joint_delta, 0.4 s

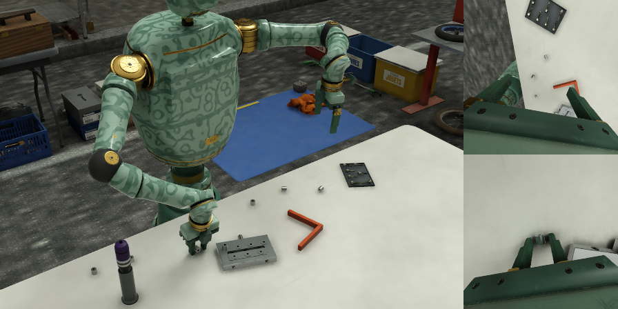R joints 64 47 -101 98 96 -78 86, 350 -245 15, -21 4 -98, 16 99 0, 32. L joints 90 58 -83 114 133 -118 -20, 410 271 291, -8 0 -100, 90 -44 -8, 110. Torso joints 376. Base. Camera 1321 -991 1132, -62 57 -54, 68 73 -1

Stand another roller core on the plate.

R501507498521475503521500 B500500500
